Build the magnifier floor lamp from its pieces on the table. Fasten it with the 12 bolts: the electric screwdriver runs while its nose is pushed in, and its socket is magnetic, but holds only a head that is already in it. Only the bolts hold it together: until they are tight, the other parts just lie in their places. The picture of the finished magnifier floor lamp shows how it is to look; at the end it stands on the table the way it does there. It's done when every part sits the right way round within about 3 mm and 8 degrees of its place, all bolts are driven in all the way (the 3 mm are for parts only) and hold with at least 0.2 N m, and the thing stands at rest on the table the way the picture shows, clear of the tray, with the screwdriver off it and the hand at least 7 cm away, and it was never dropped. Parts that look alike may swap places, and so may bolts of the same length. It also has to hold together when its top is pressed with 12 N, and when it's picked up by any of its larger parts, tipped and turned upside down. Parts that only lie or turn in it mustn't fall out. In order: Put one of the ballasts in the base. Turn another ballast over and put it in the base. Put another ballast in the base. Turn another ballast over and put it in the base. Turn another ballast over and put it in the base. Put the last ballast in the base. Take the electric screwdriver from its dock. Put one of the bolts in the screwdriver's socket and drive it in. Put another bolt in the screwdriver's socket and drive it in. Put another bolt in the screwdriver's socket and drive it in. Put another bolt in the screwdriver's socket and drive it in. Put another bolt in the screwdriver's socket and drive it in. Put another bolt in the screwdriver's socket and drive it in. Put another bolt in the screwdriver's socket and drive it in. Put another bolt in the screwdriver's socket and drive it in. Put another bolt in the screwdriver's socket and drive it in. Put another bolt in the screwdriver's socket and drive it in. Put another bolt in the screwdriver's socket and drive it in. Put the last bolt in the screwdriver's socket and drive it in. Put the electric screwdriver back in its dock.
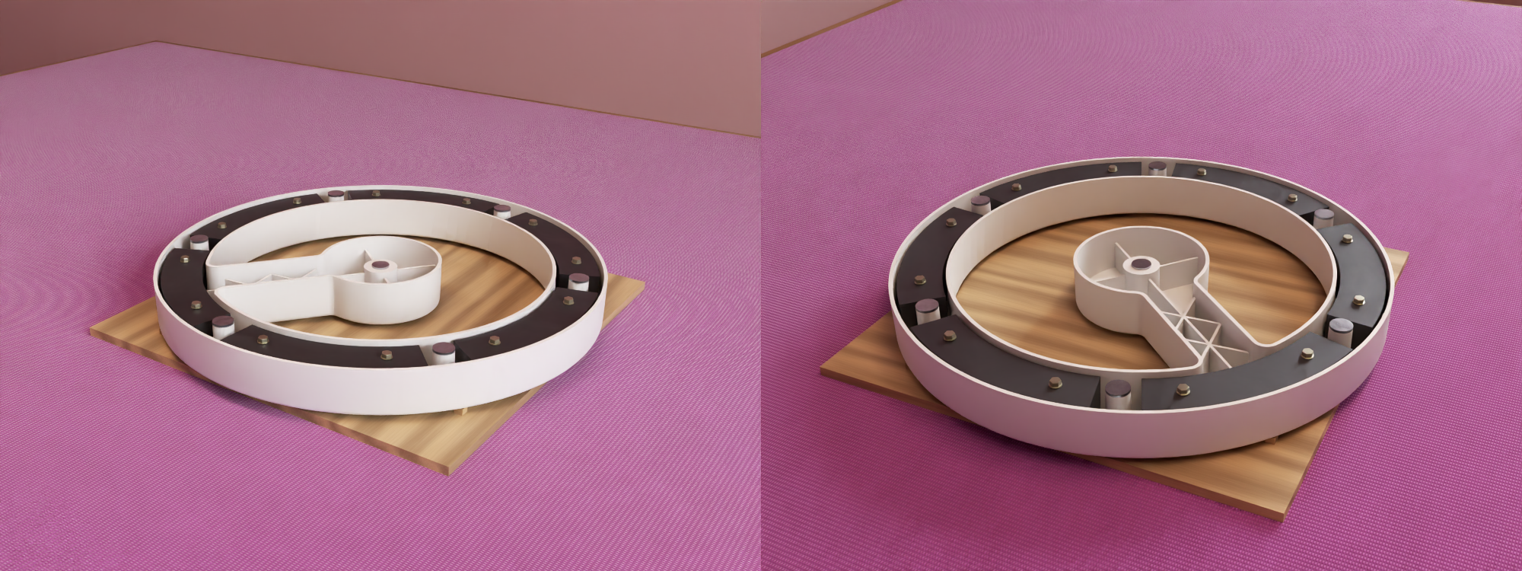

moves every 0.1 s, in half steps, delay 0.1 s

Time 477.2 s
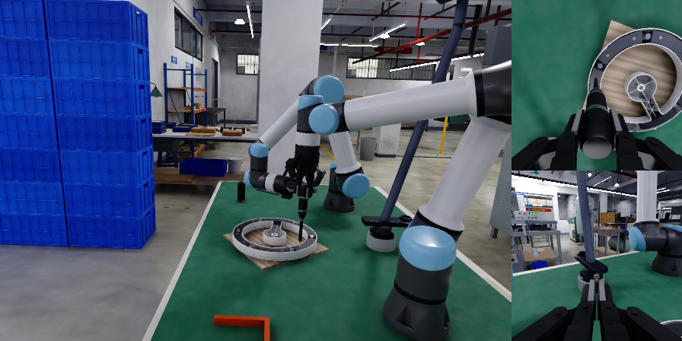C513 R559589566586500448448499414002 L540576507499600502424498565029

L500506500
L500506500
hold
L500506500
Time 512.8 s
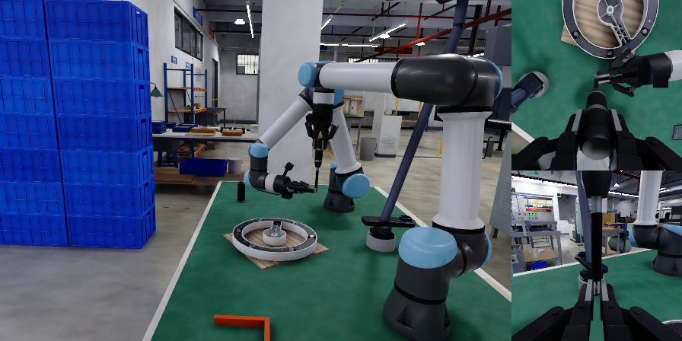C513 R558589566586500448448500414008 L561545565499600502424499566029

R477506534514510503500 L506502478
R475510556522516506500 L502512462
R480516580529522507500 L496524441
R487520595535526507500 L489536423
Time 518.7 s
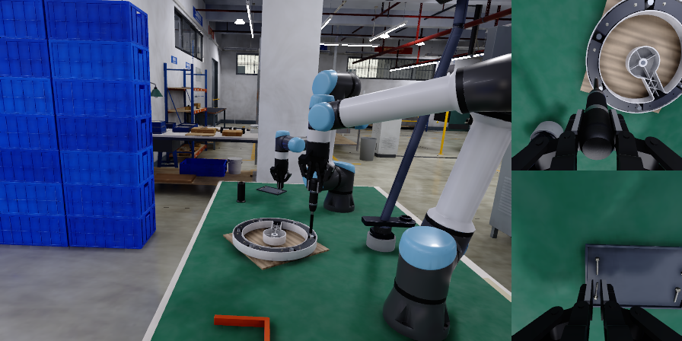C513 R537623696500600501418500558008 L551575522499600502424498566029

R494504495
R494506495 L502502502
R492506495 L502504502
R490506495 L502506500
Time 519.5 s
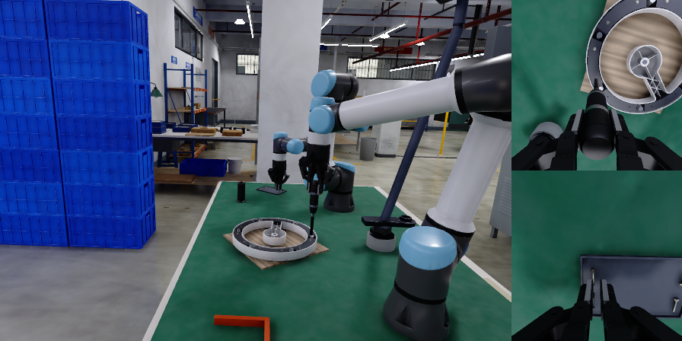C513 R534626694501600501419500558008 L551576522499600502424498566029

R492508495 L500506500
R494508495
R498506498
R500504500
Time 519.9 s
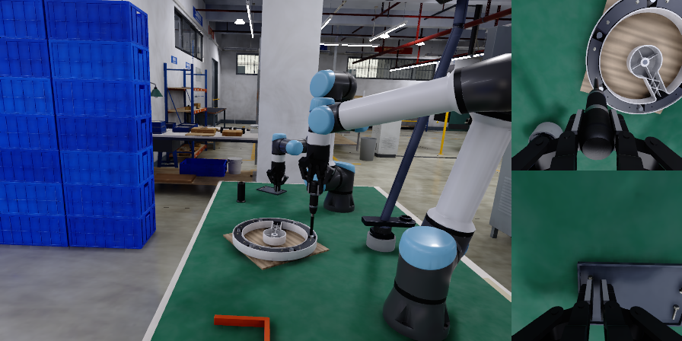C513 R533627693501600501419500558008 L551577522499600501424499566029

R498504502
R496502504
R496502504
R496502504
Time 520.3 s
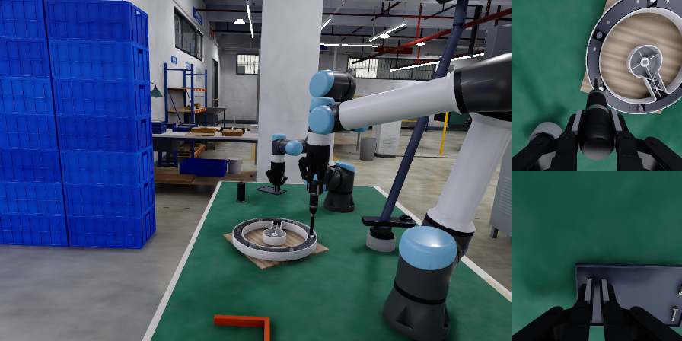C513 R532627694500600501419500558008 L551577522499600501424499566029

R496502504
R496500502
R500496502
R504494502
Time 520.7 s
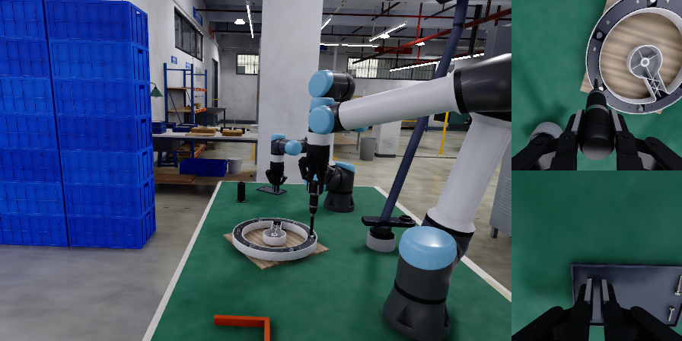C513 R531627694501600501419500558008 L551577522499600501424499566029

R506492505
R508492505
R508494505
R508494505
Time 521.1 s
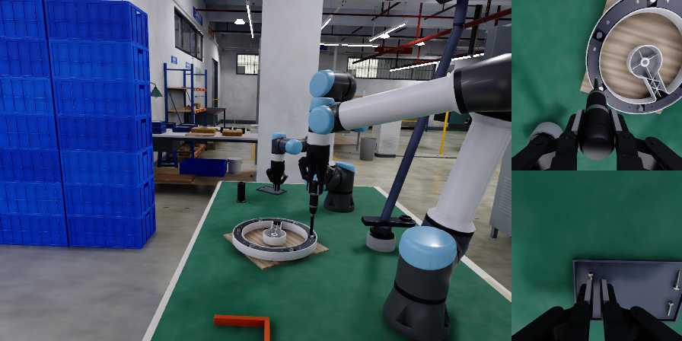C513 R533626695500600501419500558008 L551577522499600501424499566029

R510494505
R510494505
R508494505
R508494505
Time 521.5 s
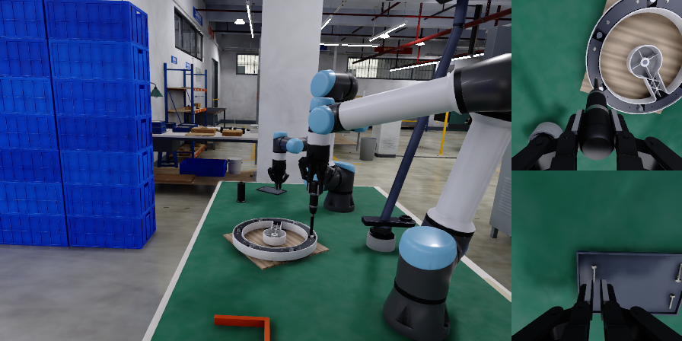C513 R535624696500600501419500558008 L551577522499600501424499566029

R508496505
R506498503
hold
hold
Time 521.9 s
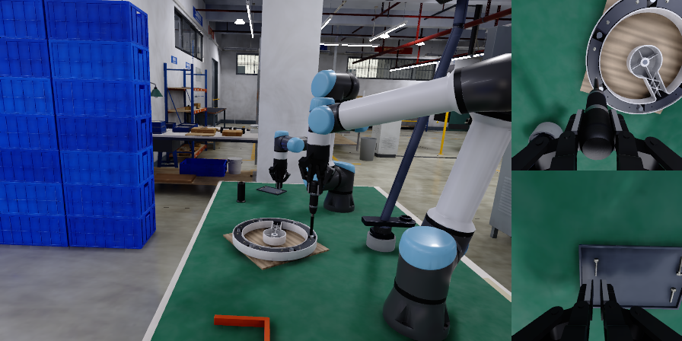C513 R536624697500600501419500558008 L551577522499600501424499566029

hold
hold
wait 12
R498502498500502500500 L502502500
R498504496 L502498500
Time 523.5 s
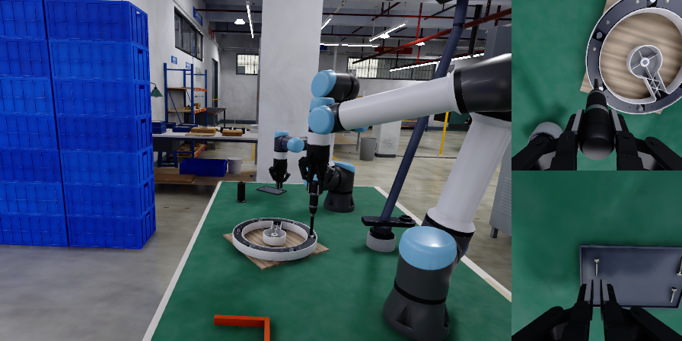C513 R536624697500600501419500558008 L551577522499600501424498566029

R497506494502504500500 L500496498
R495508493502504500500 L500494498
R495508493
R497508494
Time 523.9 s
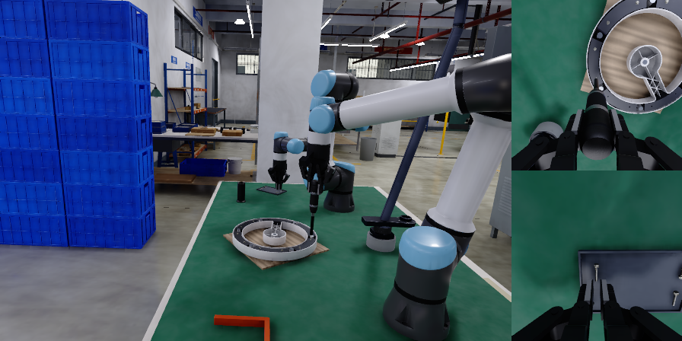C513 R535625695501600501420500560008 L552576522499600502424498566029

R496508496 L500502500
R496510496 L500504500
R498510498 L500504500
R500510498 L500504500
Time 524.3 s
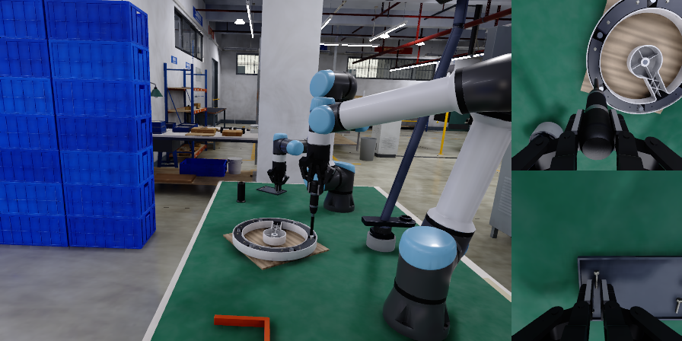C513 R534627694501600501420500560008 L552577522499600502424498566029

R500508500 L500504500
R500506500 L500502500
hold
hold
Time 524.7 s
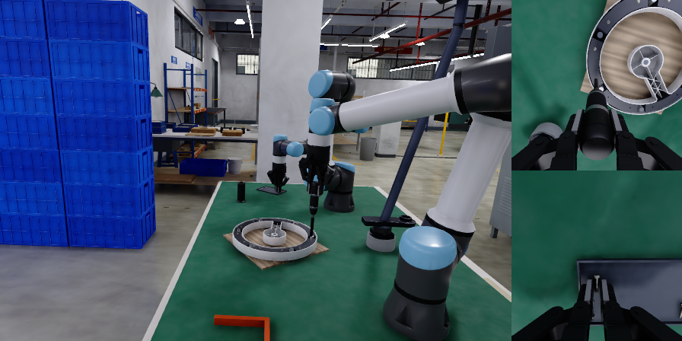C513 R534629694500600502420499560008 L552577522499600502424498566029

hold
hold
hold
hold
hold
hold
hold
hold
hold
R500502500
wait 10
R500500500500502500492
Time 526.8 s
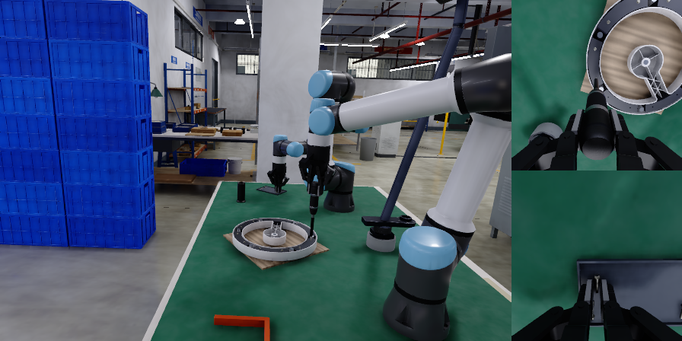C513 R534629694500600502420499560008 L552577522499600502424498566029

hold
R500502500500500500500
hold
R500500500
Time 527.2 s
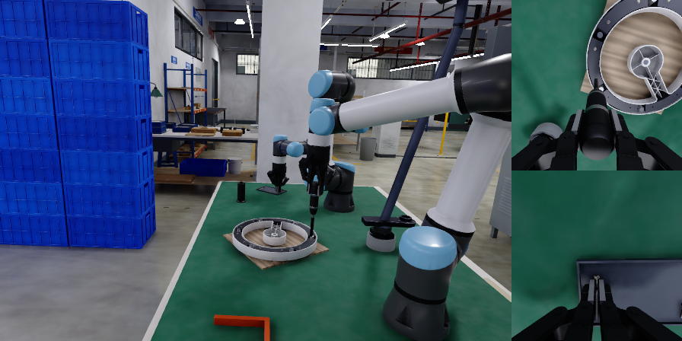C513 R534629694500600501421500561002 L552577522499600502424498566029

R500496500 L500500500
R500488500 L500502500
R498472498496500504500 L500506500
R497458494489500507500 L500508500
R496452482481498512500 L500510500
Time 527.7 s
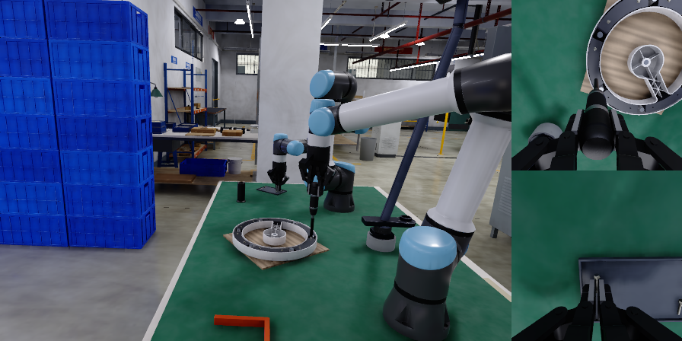C513 R534625694499600499421499561002 L552579522499600502424499566029

R491454465474498516500 L500510500
R487464449470498519500 L500508500
R482476432466498521500 L500508500
R481482424466498523500 L500510500
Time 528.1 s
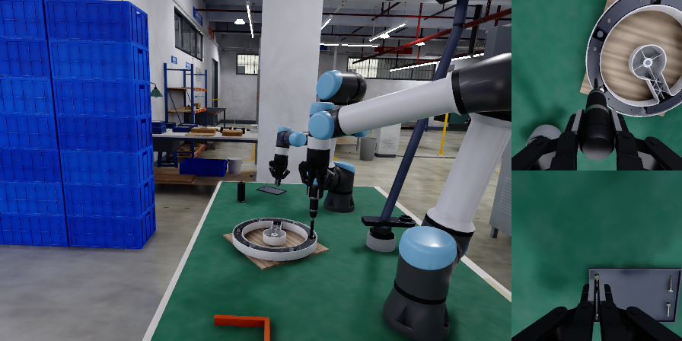C513 R532616685487597481420500560002 L552580522499600502424499566029

R479484422466498523500 L500508500
R480484420466498523500 L500508500
R480484420466496523500
R480484420466496523500
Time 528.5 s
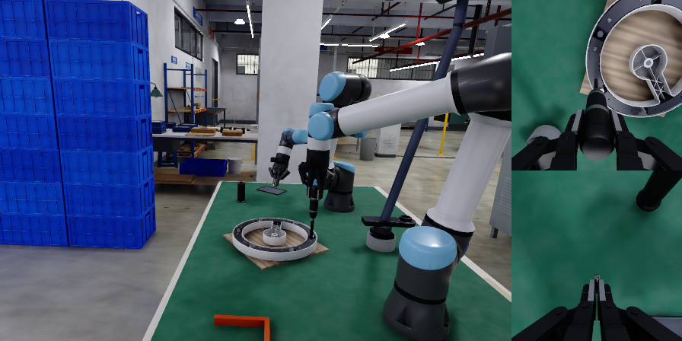C513 R528613668472587459419501558002 L551581522500600501424499566029

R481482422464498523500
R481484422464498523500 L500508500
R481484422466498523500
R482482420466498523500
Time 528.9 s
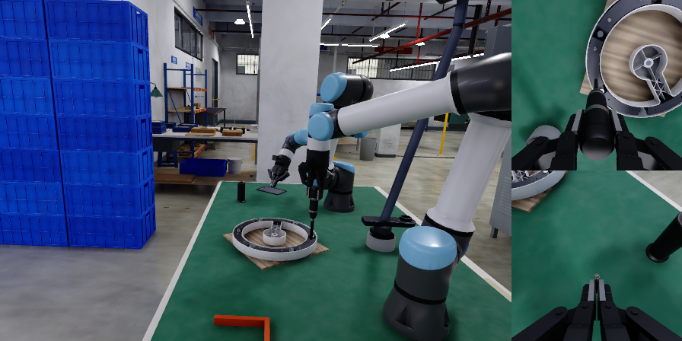C513 R523609651460568439417502556002 L551581522500600501424499566029

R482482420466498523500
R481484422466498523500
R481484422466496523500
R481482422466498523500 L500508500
